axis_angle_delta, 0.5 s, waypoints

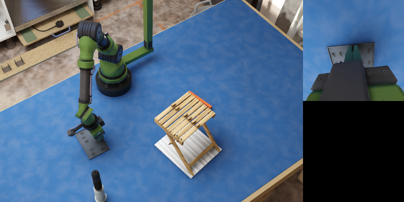R 233 -215 32, 0 20 -98, 100 3 1, 4. Camera 1139 -574 1605, -48 33 -81, 57 82 0

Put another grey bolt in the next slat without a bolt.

position: 0.0 0.0 -0.9; rotation: -0.03 -0.03 1.00 1.2; gripper: 1.5
